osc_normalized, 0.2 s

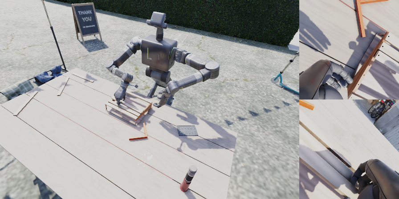R 508 -58 71, -1 -9 -100, 100 3 -1, 12, tips 18 28 107, 18 64 107, 6 45 62, -10 43 56, -21 41 51. L 408 198 151, -20 -86 -47, -34 -39 85, 44, tips 15 -17 124, 21 -76 125, 4 -76 125, -13 -77 121, -28 -79 109. Base. Camera 1248 607 948, -67 -36 -65, -51 86 5

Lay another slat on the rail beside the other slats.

[-0.001, -0.006, 0.002, 0.000, 0.000, 0.000, 1.00, 0.000, 0.000, 0.000, 0.000, 0.000, 0.000, 0.000, 0.000, 0.000, 0.000, 0.000, 0.000, 0.000, 0.000, 0.000, 0.000, 0.000, 0.000, 0.000, 0.000, 0.000, 0.09, 0.000, 0.000, 0.000, 0.000, 0.000, 0.000, 0.000, 0.000, 0.000, 0.000, 0.000, 0.000, 0.000, 0.000, 0.000, 0.000, 0.000, 0.000]
